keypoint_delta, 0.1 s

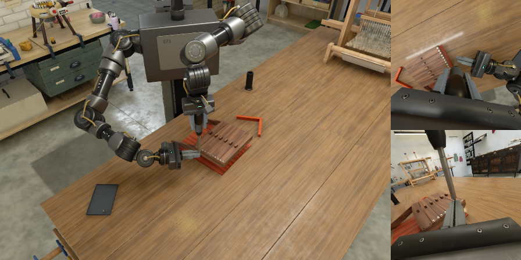R -17 879 845, 98 8 17, 17 1 -98, 2. L -7 725 846, 0 100 0, -98 0 -17, 35. Base. Camera 1008, -2 66 75, 100 3 0

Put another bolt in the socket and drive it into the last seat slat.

R500500500501500496499500505 L500503500510500501490500498 B500500500
